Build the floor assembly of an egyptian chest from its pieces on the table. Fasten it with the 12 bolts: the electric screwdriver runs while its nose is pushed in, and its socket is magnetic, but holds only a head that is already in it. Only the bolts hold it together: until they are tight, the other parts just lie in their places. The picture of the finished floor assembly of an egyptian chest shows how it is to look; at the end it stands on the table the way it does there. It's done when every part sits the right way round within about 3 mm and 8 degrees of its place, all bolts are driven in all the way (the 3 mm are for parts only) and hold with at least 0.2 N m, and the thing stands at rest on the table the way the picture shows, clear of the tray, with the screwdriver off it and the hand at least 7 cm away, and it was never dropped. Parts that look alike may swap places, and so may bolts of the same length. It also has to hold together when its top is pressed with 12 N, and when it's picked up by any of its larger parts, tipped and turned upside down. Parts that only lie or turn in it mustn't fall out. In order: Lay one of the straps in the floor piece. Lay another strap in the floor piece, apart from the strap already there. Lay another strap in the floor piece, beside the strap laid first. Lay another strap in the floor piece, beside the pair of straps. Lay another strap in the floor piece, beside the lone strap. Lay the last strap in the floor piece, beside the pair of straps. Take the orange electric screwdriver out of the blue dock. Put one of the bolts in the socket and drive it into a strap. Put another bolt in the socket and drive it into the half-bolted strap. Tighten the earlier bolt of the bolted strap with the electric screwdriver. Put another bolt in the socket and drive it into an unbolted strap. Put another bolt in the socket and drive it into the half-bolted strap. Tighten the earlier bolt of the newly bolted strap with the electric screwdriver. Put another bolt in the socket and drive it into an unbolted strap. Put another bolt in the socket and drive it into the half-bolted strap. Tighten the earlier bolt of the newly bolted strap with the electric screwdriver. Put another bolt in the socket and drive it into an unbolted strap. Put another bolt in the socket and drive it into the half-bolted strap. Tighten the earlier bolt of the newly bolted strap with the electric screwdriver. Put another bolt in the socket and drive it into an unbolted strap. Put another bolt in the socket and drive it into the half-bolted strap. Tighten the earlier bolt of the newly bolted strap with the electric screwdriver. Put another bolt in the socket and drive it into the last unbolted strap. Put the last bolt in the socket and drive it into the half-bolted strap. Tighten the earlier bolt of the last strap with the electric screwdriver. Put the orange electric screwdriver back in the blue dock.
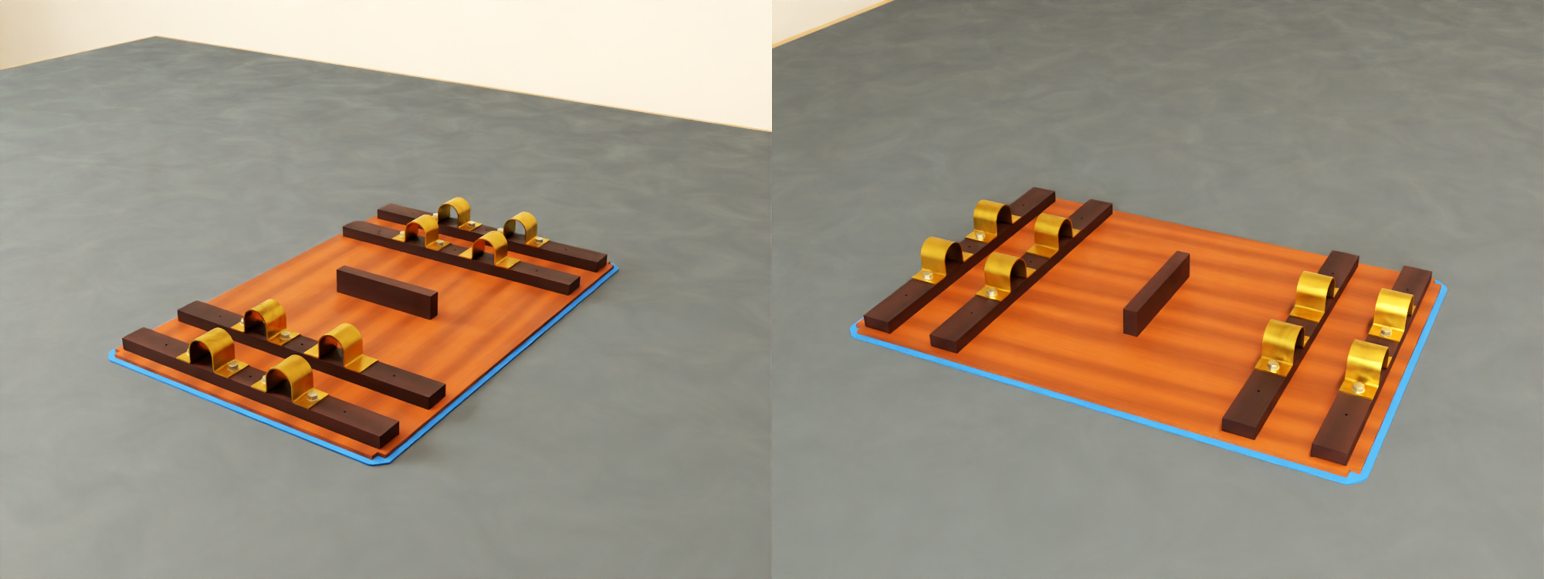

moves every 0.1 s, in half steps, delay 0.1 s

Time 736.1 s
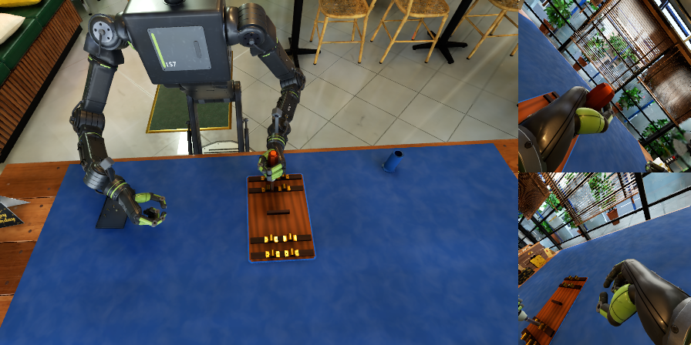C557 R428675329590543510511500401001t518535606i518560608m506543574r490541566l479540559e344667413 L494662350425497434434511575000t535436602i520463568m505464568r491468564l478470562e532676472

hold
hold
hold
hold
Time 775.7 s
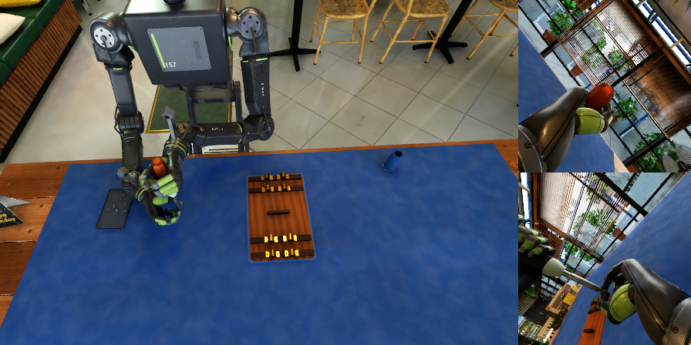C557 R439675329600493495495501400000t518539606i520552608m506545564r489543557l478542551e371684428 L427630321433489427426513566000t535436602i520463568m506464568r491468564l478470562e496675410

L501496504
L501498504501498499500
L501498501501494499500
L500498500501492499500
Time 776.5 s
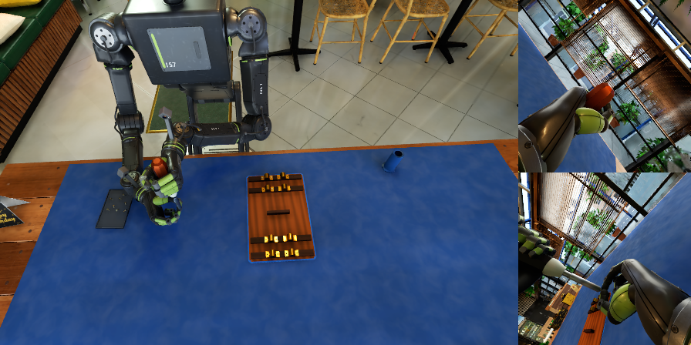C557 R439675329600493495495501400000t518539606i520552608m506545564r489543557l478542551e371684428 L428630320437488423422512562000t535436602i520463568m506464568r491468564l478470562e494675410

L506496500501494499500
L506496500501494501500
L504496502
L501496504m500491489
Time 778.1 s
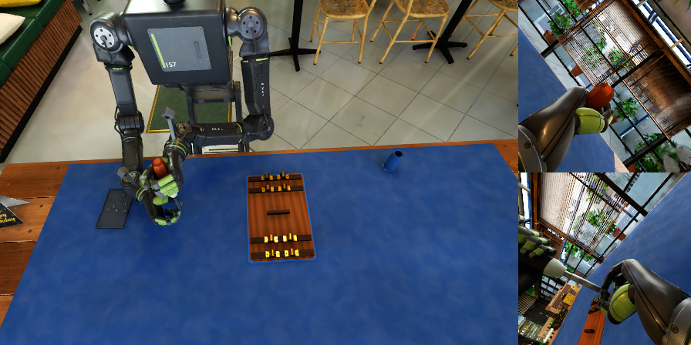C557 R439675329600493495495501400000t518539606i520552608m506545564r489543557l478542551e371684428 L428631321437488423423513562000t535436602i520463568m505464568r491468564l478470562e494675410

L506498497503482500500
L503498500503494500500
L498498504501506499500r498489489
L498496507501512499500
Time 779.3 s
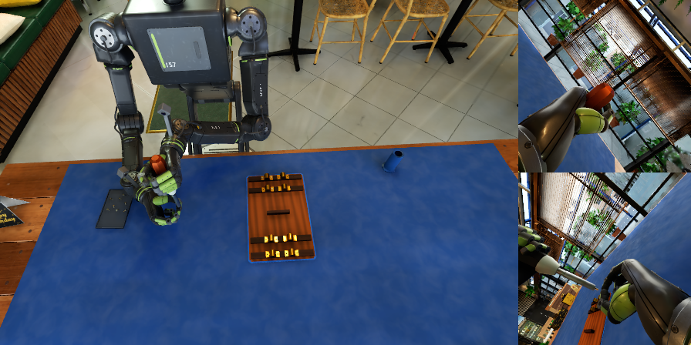C557 R439675329600493495495501400000t518540606i520550607m506545564r489543557l478542551e371684427 L428627321436489424423513562000t535436602i519463568m505464568r490468564l478470562e494674409

Rt500504498i500497498
Li501490489r499489489
hold
hold
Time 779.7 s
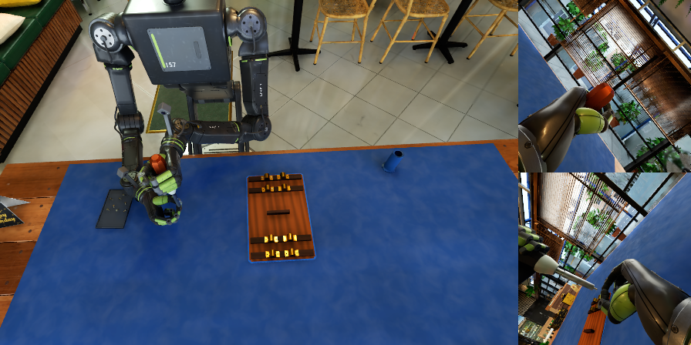C557 R439675329600493495495501400000t518540606i519550607m506545564r489543557l478542551e371684428 L428627321436489424423513562000t535436602i519463568m505464568r491468564l478470562e494674409

Lm500490490
hold
hold
Li502491489
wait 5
Li501490490
hold
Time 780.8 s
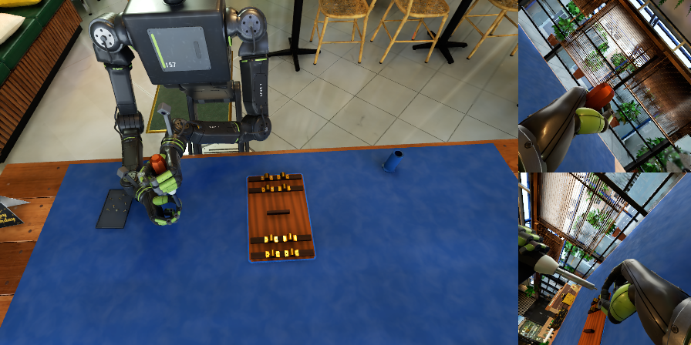C557 R439675329600493495495501400000t518540606i519550607m506545564r489543557l478542551e371684428 L428627321436489424423513562000t535436602i520463568m506464568r491468564l478470562e494674409

hold
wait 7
Lr499489489
hold
hold
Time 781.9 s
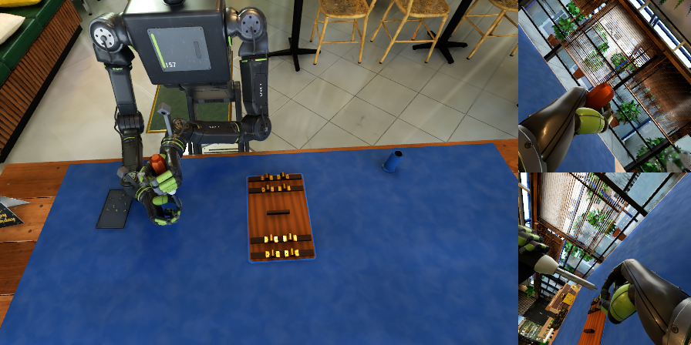C557 R439675329600493495495501400000t518540606i519550607m506545564r489543557l478542551e371684428 L428627321436489424423513562000t535436602i520463568m506464568r491468564l478470562e494674409

hold
hold
hold
hold
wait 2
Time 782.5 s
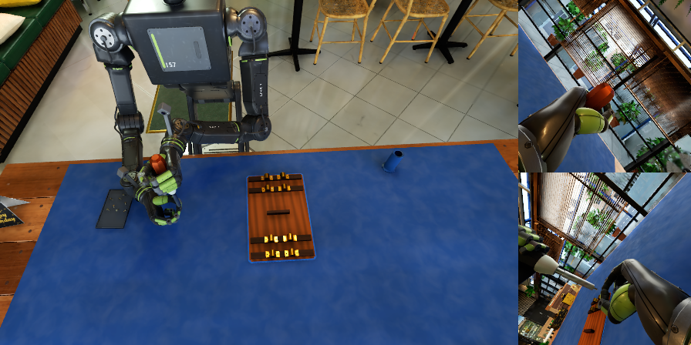C557 R439675329600493495495501400000t518540606i519550607m506545564r489543557l478542551e371684428 L428627321436489424423513562000t535436602i520463568m505464568r491468564l478470562e494674409

hold
Lm499490490
hold
hold
hold
hold
Lm500490490
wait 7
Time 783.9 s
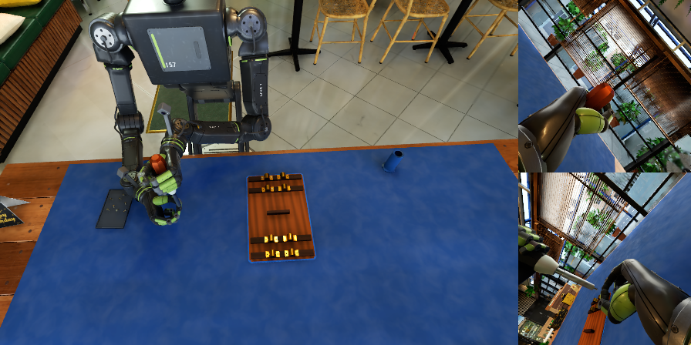C557 R439675329600493495495501400000t518540606i519550607m506545564r489543557l478542551e371684428 L428627321436489424423513562000t535436602i520463568m505464568r491468564l478470562e494674409

hold
hold
hold
hold
Lm500490490
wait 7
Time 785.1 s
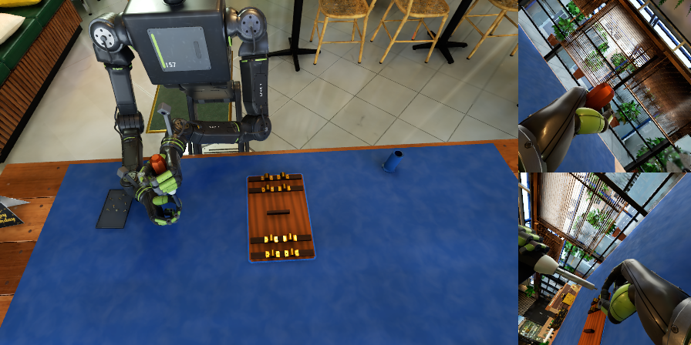C557 R439675329600493495495501400000t518540606i519550607m506545564r489543557l478542551e371684428 L428627321436489424423513562000t535436602i520463568m505464568r491468564l478470562e494674409

hold
hold
hold
hold
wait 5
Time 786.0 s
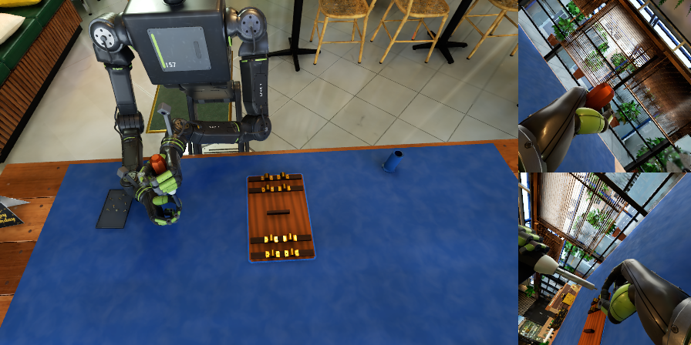C557 R439675329600493495495501400000t518540606i519550607m506545564r489543557l478542551e371684428 L428627321436489424423513562000t535436602i520463568m505464568r491468564l478470562e494674409

hold
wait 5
L503494500
R496498501t500501499i500501500m500499503r500499502l500500501e485494495 L507490496
R489498503t500496500i499506501m500499504r500499504l501498505 L517488486
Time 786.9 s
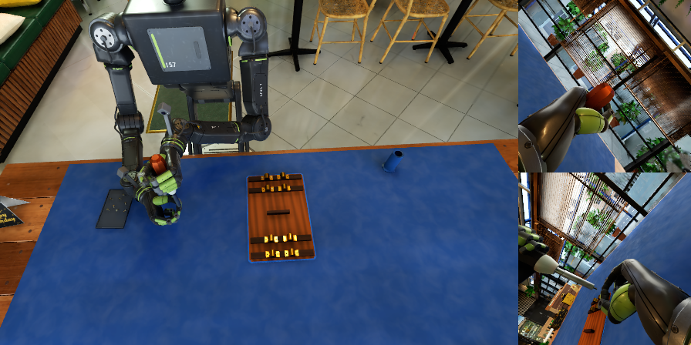C557 R439675329600493495495501400000t518540606i519550607m507544564r490543557l478542552e370684427 L429627320436489424423512562000t535436602i520463568m505464568r491468564l478470562e494674408

R483498502500500503500t500494501i499509501m500500506r500499504l501498507 L536488471501502499500e532486484
R482498504501498507500t500495501m500500504r500499503l500499503 L555492456
R480496502500496514500r500500502l500500502 L571494444501502499500e556478480
R480494502499492523500m500500502r500500502l500500502 L577498438501504499500
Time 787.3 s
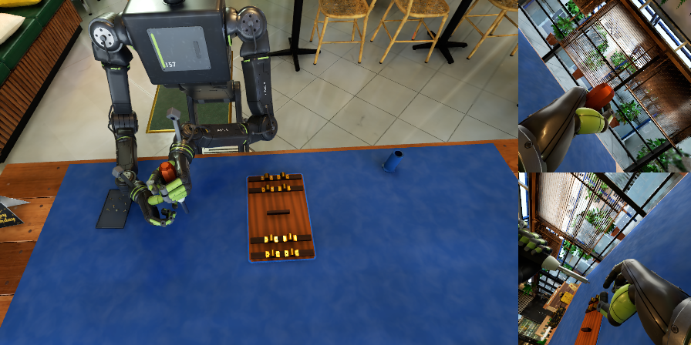C557 R434675329600499496497501400001t518535607i518559608m507544570r490541562l478540557e364682426 L439626311435489424424512563000t535436602i520463568m505464568r491468564l478470562e502671405

R484492501499490528500m500500502r500500502l501499503 L582500438501504499500e561472483
R486490500498490532500m500500502r500500502l500500501 L586504443503504497500
R486492500499490534500m500500502r500500502l500500501 L588504450e547484500
R486492500499490534500m500500502 L590508458503504497500
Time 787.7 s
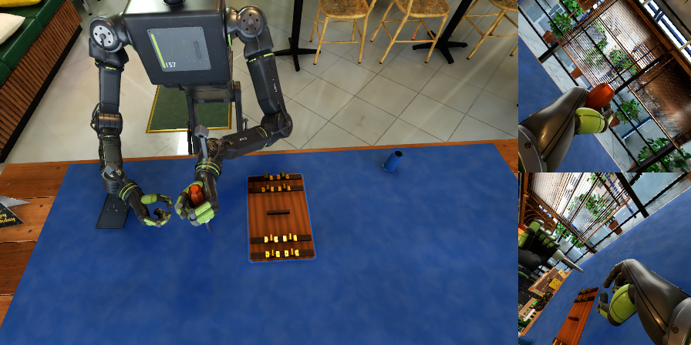C557 R431675329598521504504500400002t518535607i518560608m507544572r490541565l479540559e352675420 L457627298433490426426512566000t535436602i520463568m505464568r491468564l478470562e514666403

R486492500499490531500r500499501 L591514471503504497500
R489492500498492527500 L594518488503504497500
R493494501498494518500 L586526512504506499500e557502540
R497494503500496511500 L577528537504506499500i501491489
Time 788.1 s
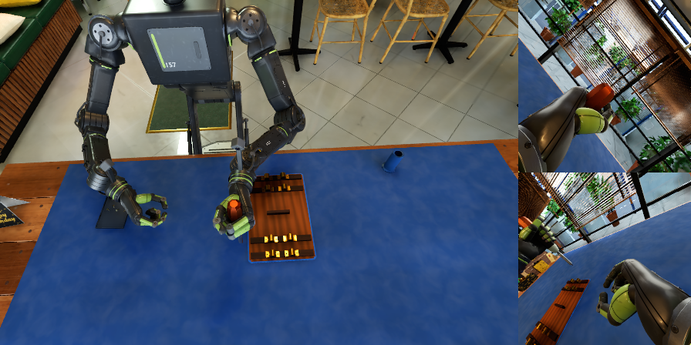C557 R428675328591540509510501400002t518535607i518560608m507544574r490540566l479540560e346669415 L477632295430492429428512569000t535436602i520463568m505464568r491468564l478470562e526665409

R498496504500498506500 L559530562503506497500
L542530579503504497500e558510575
L526530591503504497500
L515528597501504499500
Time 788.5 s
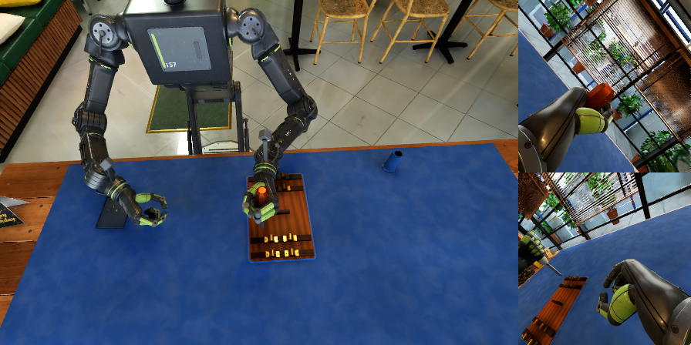C557 R428675329590542510510501401002t518535607i518560608m507544574r490540566l479539560e345669414 L487639311428494431431511572000t535436602i520463568m505464568r491468564l478470562e537668425

L507526601501504499500
L502524600501504499500
L496524600501504499500
L492524599500504497500
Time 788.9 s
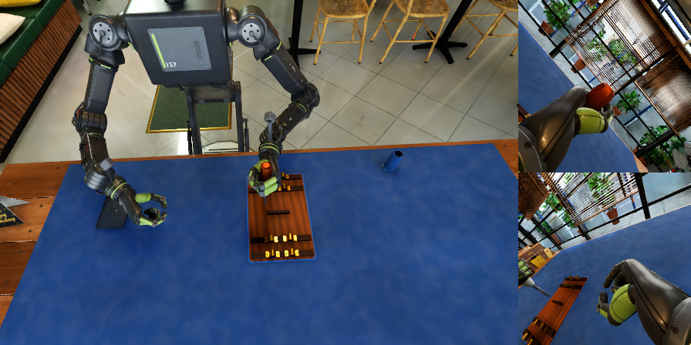C557 R428675329590542510510501401002t518535607i518560608m507544574r490540566l479539560e345669414 L488644329426495433433510573000t535436602i520463568m505464568r491468564l478470562e541671441

L491524592
L491526578501502499500
L493528554
L494528531i501490490
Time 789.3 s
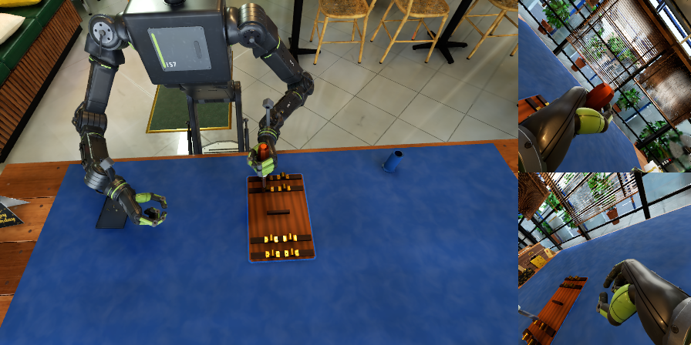C557 R428675329590542510510501401002t518535607i518560608m507544574r490540566l479539560e346669414 L487651348425496434434511574000t535436602i520463568m505464568r491468564l478470562e537674464

L495520513
L498512504
hold
hold
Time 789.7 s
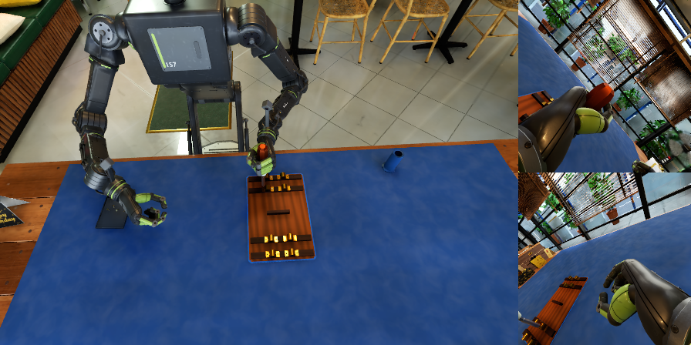C557 R428675329590542510510501401002t518535607i518560608m507544574r490540566l479539560e346669414 L486655350425496434434511574000t535436602i520463568m505464568r491468564l478470562e534676468

L499498501
hold
hold
Lr498489489
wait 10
Lr499488489
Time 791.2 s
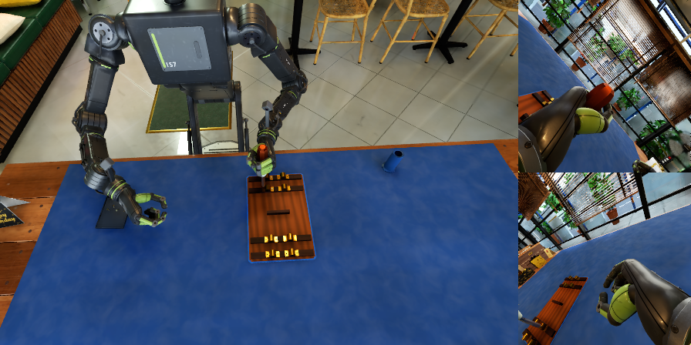C557 R428675329590542510510501401002t518535607i518560608m507544574r490540566l479539560e346669414 L486655350425496434434511574000t535436602i520463568m505464568r490468564l478470562e533676468

hold
Ll500490484
hold
hold
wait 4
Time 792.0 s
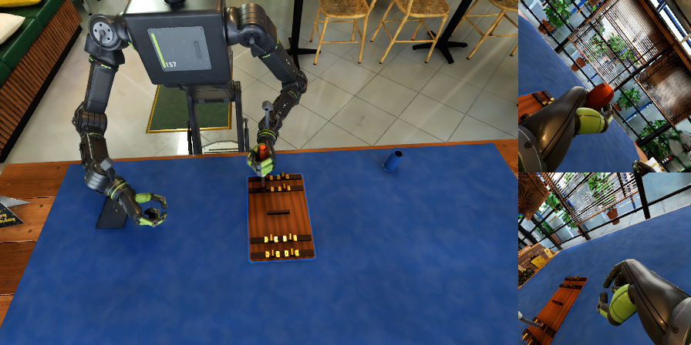C557 R428675329590542510510501401002t518535607i518560608m507544574r490540566l479539560e346669414 L486655350425496434434511574000t535436602i520463568m505464568r491468564l478470562e533676468

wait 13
Ll499489485
hold
hold
hold
hold
hold
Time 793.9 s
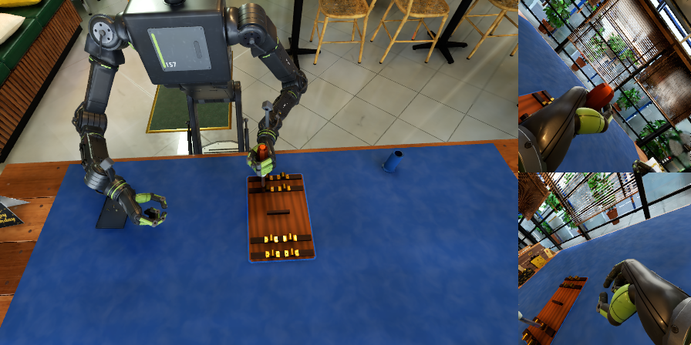C557 R428675329590542510510501401002t518535607i518560608m507544574r490540566l479539560e346669414 L486655350425496434434511574000t535436602i520463568m505464568r491468564l478470562e533676468

hold
hold
hold
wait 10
L500498503
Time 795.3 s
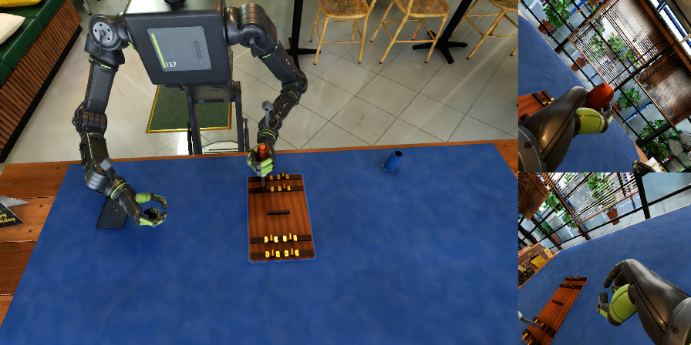C557 R428675329590542510510501401002t518535607i518560608m507544574r490540566l479539560e346669414 L486655350425496434434511574000t535436602i520463568m505464568r491468564l478470562e533676468

L500502503l500489485
L499506501
L500508500
L500508500
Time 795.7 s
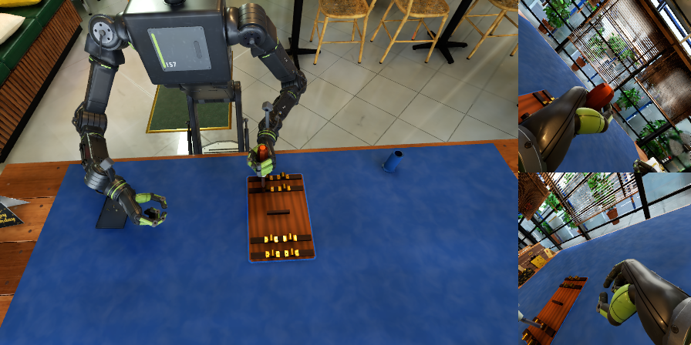C557 R428675329590542510510501401002t518535607i518560608m507544574r490540566l479539560e346669414 L486656350425496434434511574000t535436602i520463568m505464568r491468564l479470562e532676468

L500510503
L500510503
L499508501
L499506501
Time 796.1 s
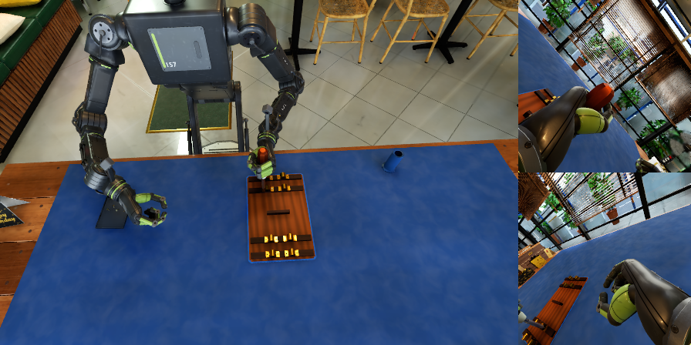C557 R428675329590542510510501401002t518535607i518560608m507544574r490540566l479540560e346669414 L486659350425496434434511574000t535436602i520463568m505464568r491468564l479470562e530678469

L499504501i502491489
L500502500
Ll499490485
L500498503
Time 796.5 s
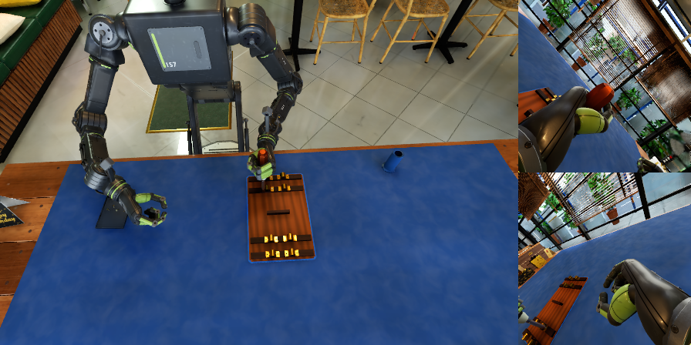C557 R428675329590542510510501401002t518535607i518560608m507544574r490540566l479539560e346669414 L486660349425496434434511574000t535436602i520463568m506464568r491468564l479470562e529678470

hold
L498498504
L497500503
Li501490490
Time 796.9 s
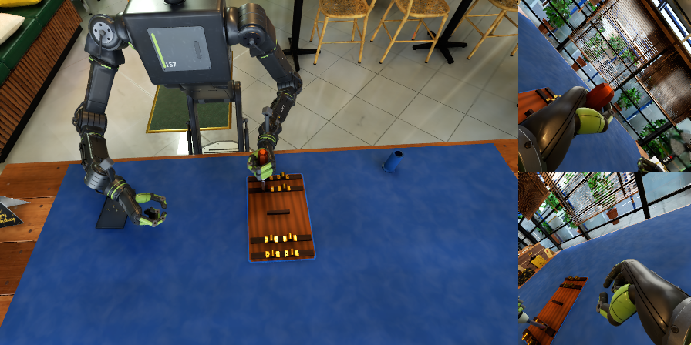C557 R428675329590542510510501401002t518535607i518560608m507544574r490540566l479539560e346669414 L486660350425496434434511574000t535436602i520463568m506464568r491468564l478470562e528678470

L497500500
hold
Lr499489489
L499498501
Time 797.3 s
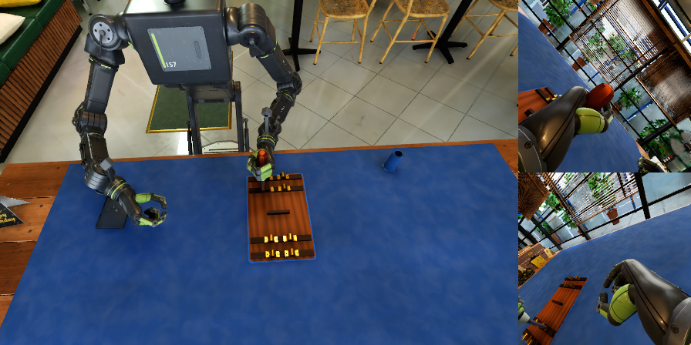C557 R428675329590542510510501401002t518535607i518560608m507544574r490540566l479540560e346669414 L486661349425496434434511574000t535436602i520463568m506464568r491468564l478470562e528679470

hold
L500498503
Li501490489
L501496504
hold
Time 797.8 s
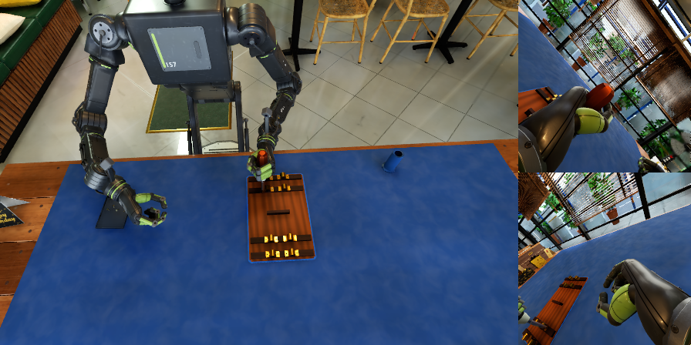C557 R428675329590542510510501401002t518535607i518560608m507544574r490540566l479539560e346669414 L486661349425496434434511574000t535436602i520463568m506464568r491468564l478470562e528679470

L500498503
Lr498489489
hold
hold
